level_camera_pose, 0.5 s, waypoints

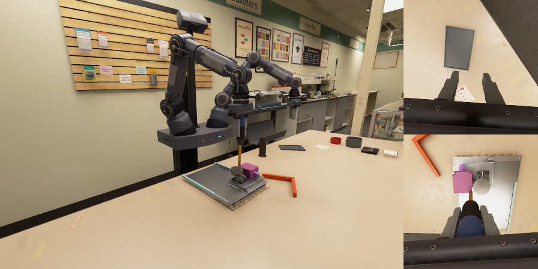R 153 175 721, 0 100 0, -73 0 -69, 32. L 602 199 1208, 0 100 0, 14 0 99, 40. Base. Camera 1163, -1 24 97, 100 4 0
R538544430500600500427500431032 L651550552500600500514500599040 B500500500

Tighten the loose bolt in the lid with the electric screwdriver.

R538545430499600500427499431022
